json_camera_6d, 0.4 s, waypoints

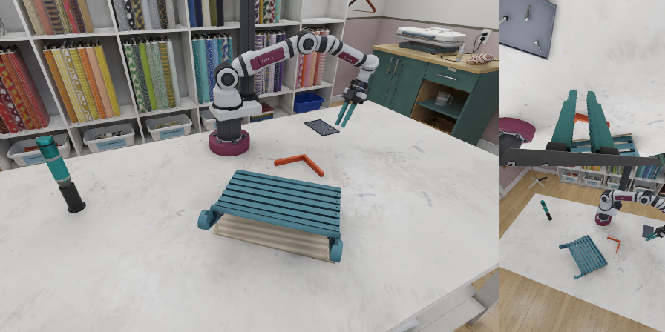R 376 -175 1101, -35 89 29, 64 46 -62, 15. Camera 564, 0 -83 -56
{"arm": {"position": [0.376, -0.175, 1.101], "rotation": [0.688, 0.034, 0.725, 0.635, 0.455, -0.624], "gripper": 0.015}}

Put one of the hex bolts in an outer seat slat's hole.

{"arm": {"position": [0.350, -0.198, 1.197], "rotation": [0.568, 0.051, 0.822, 0.752, 0.374, -0.543], "gripper": 0.015}}
